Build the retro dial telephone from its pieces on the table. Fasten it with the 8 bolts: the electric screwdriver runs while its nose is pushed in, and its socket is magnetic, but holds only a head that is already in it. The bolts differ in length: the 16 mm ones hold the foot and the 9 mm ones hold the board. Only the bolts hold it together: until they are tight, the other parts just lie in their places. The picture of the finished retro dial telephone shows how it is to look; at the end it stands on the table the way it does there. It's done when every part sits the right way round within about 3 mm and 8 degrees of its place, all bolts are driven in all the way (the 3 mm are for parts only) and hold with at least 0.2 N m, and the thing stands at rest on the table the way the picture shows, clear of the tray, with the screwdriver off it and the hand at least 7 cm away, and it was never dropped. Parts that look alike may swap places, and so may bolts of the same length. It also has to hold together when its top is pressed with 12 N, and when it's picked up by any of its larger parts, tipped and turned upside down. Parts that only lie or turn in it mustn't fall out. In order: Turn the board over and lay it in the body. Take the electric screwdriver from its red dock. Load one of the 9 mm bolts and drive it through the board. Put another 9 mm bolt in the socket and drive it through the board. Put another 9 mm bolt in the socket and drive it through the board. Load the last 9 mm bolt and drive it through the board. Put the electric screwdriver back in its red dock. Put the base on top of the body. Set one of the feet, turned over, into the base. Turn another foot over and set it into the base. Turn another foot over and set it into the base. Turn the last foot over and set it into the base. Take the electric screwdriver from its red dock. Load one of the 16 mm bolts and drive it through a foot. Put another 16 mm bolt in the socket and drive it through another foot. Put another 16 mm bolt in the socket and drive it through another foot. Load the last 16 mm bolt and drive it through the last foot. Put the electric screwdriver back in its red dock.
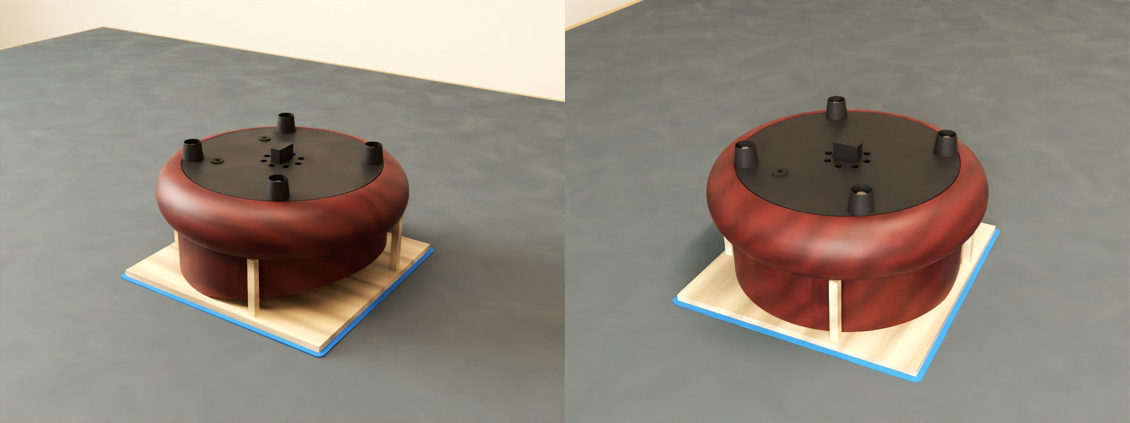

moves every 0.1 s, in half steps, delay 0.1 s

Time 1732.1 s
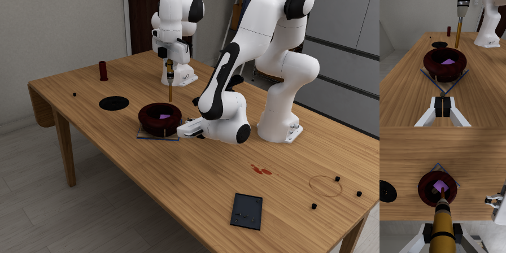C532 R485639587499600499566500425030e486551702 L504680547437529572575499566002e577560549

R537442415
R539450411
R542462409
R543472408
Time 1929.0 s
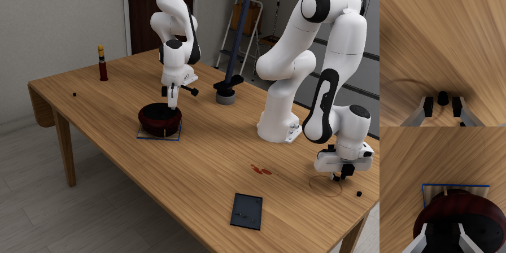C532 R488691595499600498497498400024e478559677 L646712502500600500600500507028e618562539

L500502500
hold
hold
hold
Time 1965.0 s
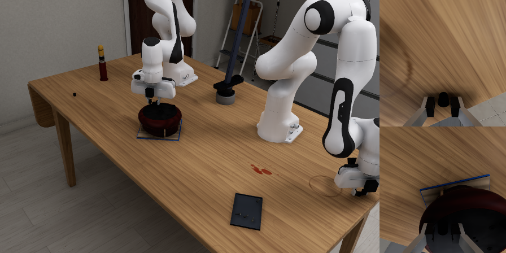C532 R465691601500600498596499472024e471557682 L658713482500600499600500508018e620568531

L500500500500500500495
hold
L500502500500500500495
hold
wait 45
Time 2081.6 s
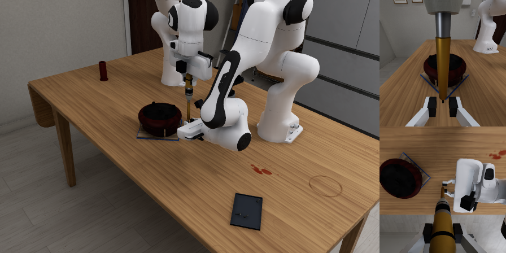C532 R504639547499600499566500425030e473570662 L504680547435519574575500566018e575562544

hold
hold
hold
hold
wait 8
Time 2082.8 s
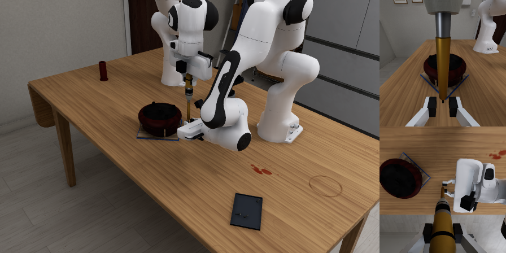C532 R504639547499600499566500425030e473570662 L504680547435519574575500566018e575562544

hold
hold
hold
hold
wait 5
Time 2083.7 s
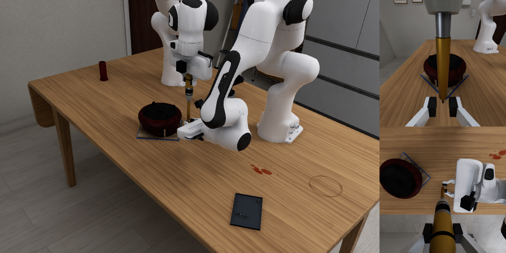C532 R504639547499600499566500425030e473570662 L504680547435519574575500566018e575562544

hold
hold
hold
hold
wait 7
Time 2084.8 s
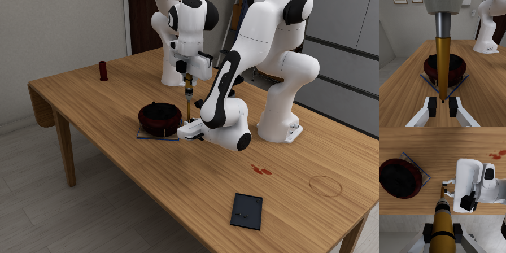C532 R504639547499600499566500425030e473570662 L504680547435519574575500566018e575562544

hold
hold
hold
hold
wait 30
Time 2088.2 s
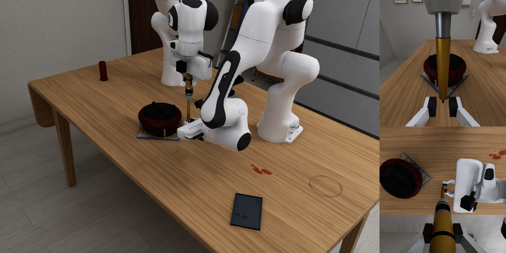C532 R504639547499600499566500425030e473570662 L504680547435519574575500566018e575562544

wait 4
R497498502 L502500499
R480496513 L510496487
R458492527 L522492476
R431486542 L527492470
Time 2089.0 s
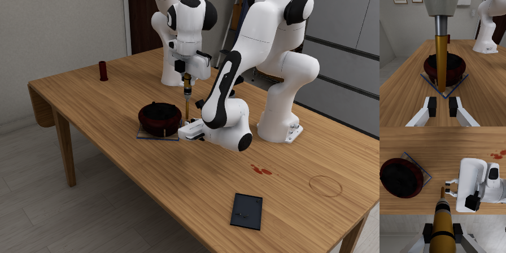C532 R501639549499600499566500425030e472569663 L505680546435519574575500566018e575562544

R417482552 L526494468497502502500
R409482558 L528496464484504509500
R410484560 L530498460469508518500
R410488560501502502500 L532500459453514530500
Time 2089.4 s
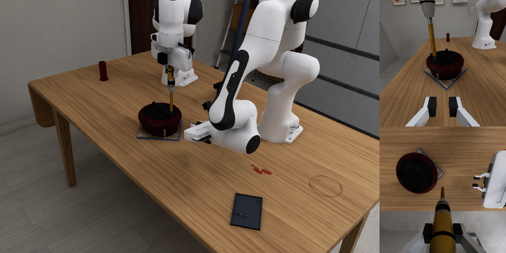C532 R484636560499600498566499425030e471560676 L511679538435521573576509565018e578562544

R407494559 L530502460440522537500
R412506559 L530502457433526540500
R416520555 L530504457431528542491
R437530542 L528504457433532540500
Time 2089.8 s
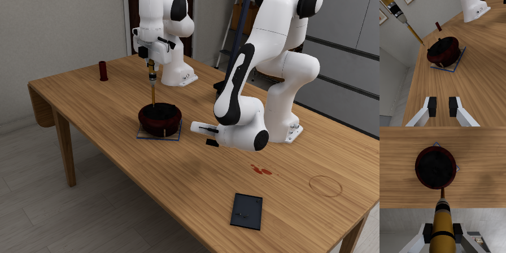C532 R466636573499600499566499425030e474554688 L518679529439535571575554538018e582559546

R456534528 L527504460433534538500
R481532512 L529502458435538536500
R492528503 L529504458436540535500
R500516500498500501500 L528504457439544536500
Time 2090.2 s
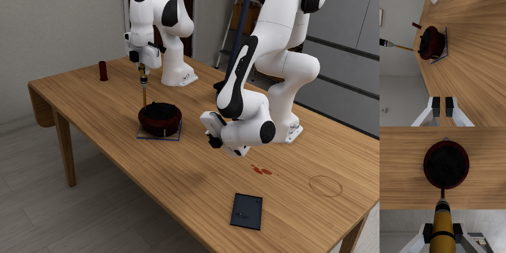C532 R458643578499600499566500425030e475554691 L524680521445552565558580486008e585557550

L528504457440548533500
R500498500 L528504457441550532500
L528504457443552530500
L529506458446556528500
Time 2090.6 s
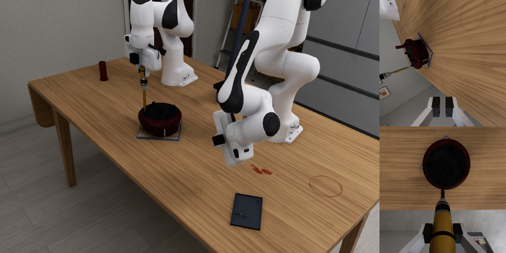C532 R458644578498600498566500425030e474554691 L530681511452565558523574436008e587556552

L528506457445558526500
L528508457448560524500
L528508457450562523500
L528508457453566520500
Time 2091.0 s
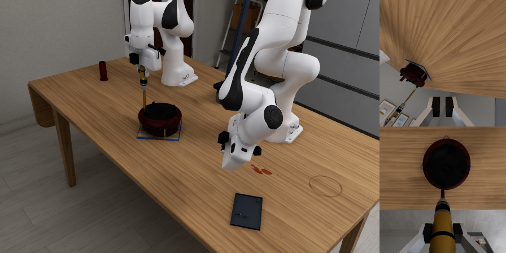C532 R458644578498600498566500425030e474554691 L536682502461578549476543413008e588555553

L528506457454568519500
L528508457456568518500
L529508456456570515500
L528508457461572512500
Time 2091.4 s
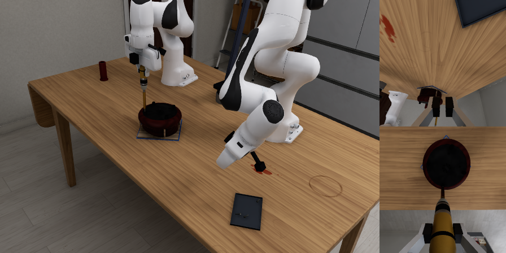C532 R458644578498600498566500425030e474554691 L542684493471588539430508429008e588555552

L528508457463574508500
L526512458465576506500
L526514458466576505500
L529516458470578503500
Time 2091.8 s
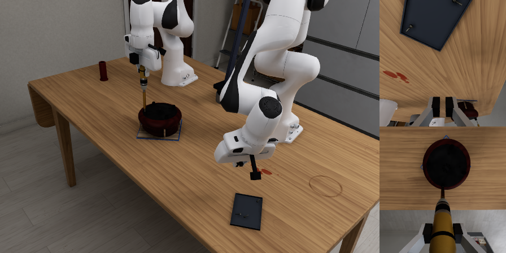C532 R458644578498600498566500425030e474554691 L548685483483595527403489477008e588556551

L528514457473578500500
L526516458474578499500
L527518460476580495500
L527520460480580493500
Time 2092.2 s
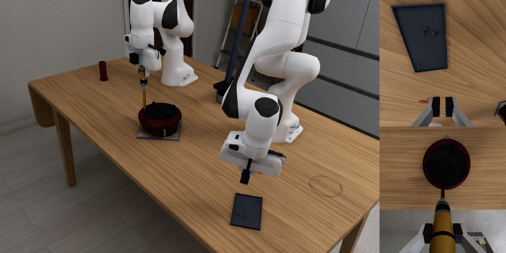C532 R458644578498600498566500425030e474554691 L553689474494599514408489537008e588557547

L526522458481578492500
L531532454487554492500
L536540451494524495500
L528542461499506498500e510528450
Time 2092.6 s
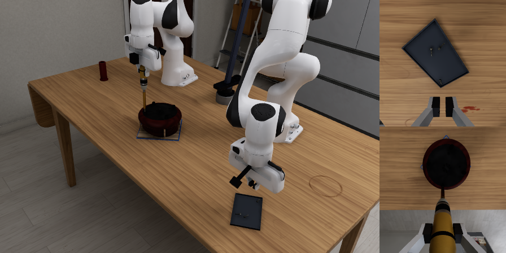C532 R458644578498600498566500425030e474554691 L558693466504600504434500575008e587560542

L513536480
L502522493e512512479
hold
hold
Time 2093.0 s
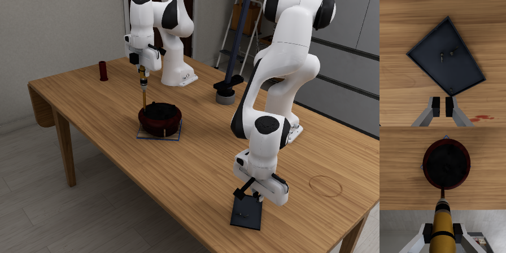C532 R458644578498600498566500425030e474554691 L562700461505600503436500577008e589565533

hold
hold
hold
hold
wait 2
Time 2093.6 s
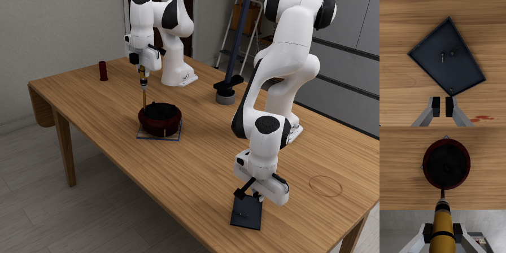C532 R458644578498600498566500425030e474554691 L562700461504600503436500577008e589565533

hold
hold
hold
hold
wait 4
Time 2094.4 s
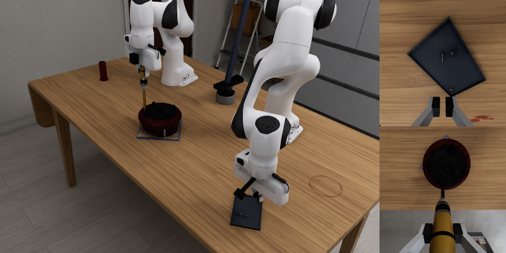C532 R458644578498600498566500425030e474554691 L562700461504600503436500577008e589565533

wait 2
R502502499
R503506500
R501508502
R501508502
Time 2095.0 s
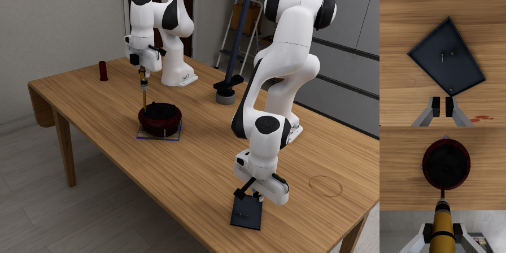C532 R458645578498600498566500425030e474554690 L562700461504600503436500577008e589565533

hold
hold
hold
hold
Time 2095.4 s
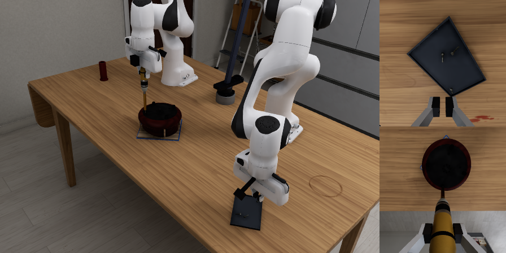C532 R458646578498600498566500425030e474554690 L562700461504600503436500577008e589565533

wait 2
R500500500
R500502500
R500504500
R500506500
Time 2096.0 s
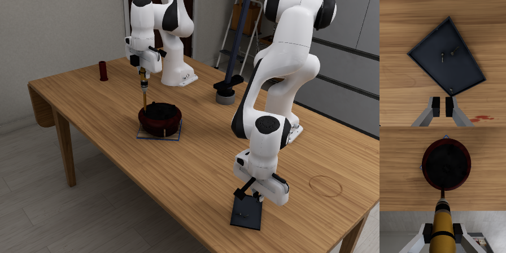C532 R458647578498600498566500425030e474554690 L562700461504600503436500577008e589565533

R500506500
R500506500
hold
R500502500
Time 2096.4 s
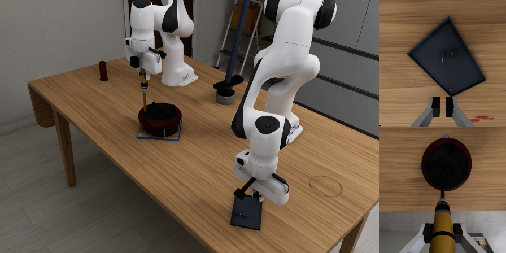C532 R458648578498600498566500425030e473554690 L562700461504600503436500577008e589565533

R500502500
hold
hold
hold
R500502500
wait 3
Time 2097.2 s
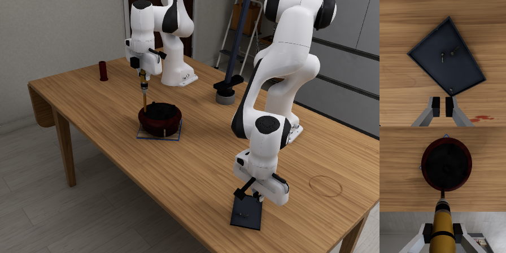C532 R458649578498600498566500425030e473554689 L562700461504600503436500577008e589565533

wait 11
R502500499
R503500498
R503500500
R502500506
R499500506
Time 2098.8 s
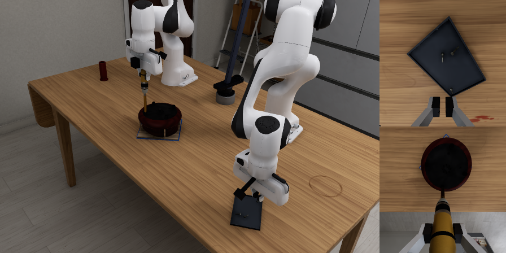C532 R459649578498600498566500425030e473554689 L562700461504600503436500577008e589565533

R495500504
R492500499
R494500495
R500500493
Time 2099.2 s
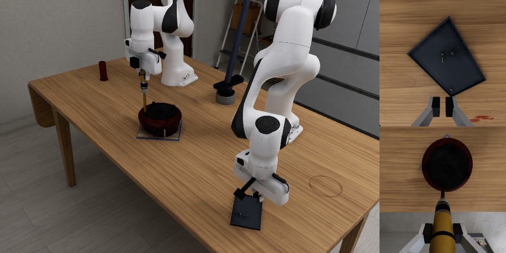C532 R458649579499600498566500425030e474554690 L562700461504600503436500577008e589565533

R505500496
R506500501
R505502504
hold
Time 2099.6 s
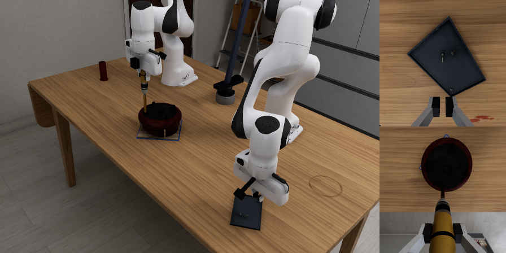C532 R458649578498600498566500425030e473554689 L562700461504600503436500577008e589565533

R498500504
R496500501
R494502499
R498502497
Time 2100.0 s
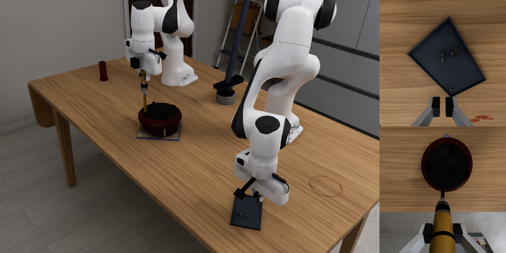C532 R458649579498600498566499425030e474554690 L562700461504600503436500577008e589565533

R500502497
hold
hold
R501502502
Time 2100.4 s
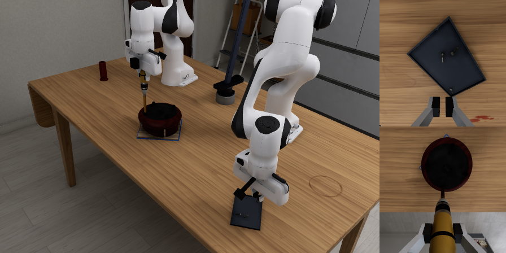C532 R458649578499600499566500425030e473554689 L562700461504600503436500577008e589565533

hold
hold
hold
hold
Re512500496
